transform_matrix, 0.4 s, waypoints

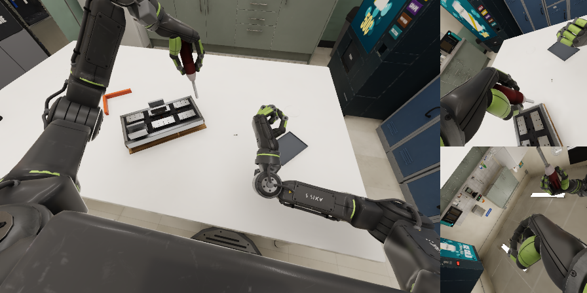R 483 -83 217, 79 -54 29, 47 84 26, 0, tips 18 40 105, 19 53 107, 6 45 63, -10 43 56, -22 41 51. L 536 198 278, 0 -5 -100, -67 74 -4, 27, tips 16 -23 124, 24 -64 126, 6 -65 125, -10 -43 57, -22 -42 51. Base. Head 12 56. Camera 93 16 554, 55 12 -83, 21 -98 0
right matrix: 0.384 0.474 0.793 0.483 0.071 0.841 -0.537 -0.083 -0.921 0.262 0.289 0.217; gripper: 0.000; thumb: 0.018 0.040 0.105; index: 0.019 0.053 0.107; middle: 0.006 0.045 0.063; ring: -0.010 0.043 0.056; little: -0.022 0.041 0.051
left matrix: -0.739 -0.674 0.004 0.536 -0.674 0.738 -0.046 0.198 0.028 -0.037 -0.999 0.278; gripper: 0.027; thumb: 0.016 -0.023 0.124; index: 0.024 -0.064 0.126; middle: 0.006 -0.065 0.125; ring: -0.010 -0.043 0.057; little: -0.022 -0.042 0.051
base: 0.000 0.000 0.000
head: 0.207 0.971

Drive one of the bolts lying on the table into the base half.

right matrix: 0.465 0.442 0.767 0.481 -0.067 0.881 -0.467 -0.075 -0.883 0.166 0.440 0.221; thumb: 0.018 0.044 0.104; index: 0.020 0.049 0.105; little: -0.021 0.041 0.052
left matrix: -0.744 -0.668 0.006 0.529 -0.667 0.743 -0.060 0.179 0.035 -0.049 -0.998 0.286; gripper: 0.012; thumb: 0.016 -0.036 0.121; index: 0.022 -0.054 0.123; middle: 0.006 -0.059 0.123; ring: -0.010 -0.043 0.055; little: -0.021 -0.041 0.051
